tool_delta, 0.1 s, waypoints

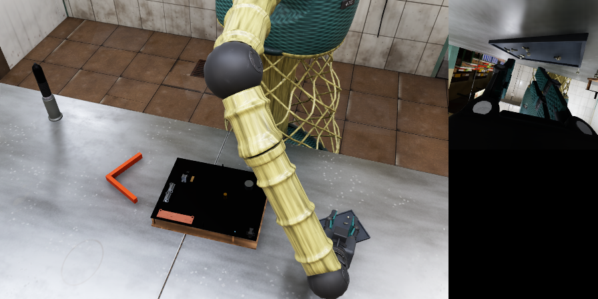R 305 948 625, 37 39 85, -92 0 40, 42. Base. Camera 1762, 0 73 69, 100 0 0

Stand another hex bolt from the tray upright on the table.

R502498501500500500500 B500500500
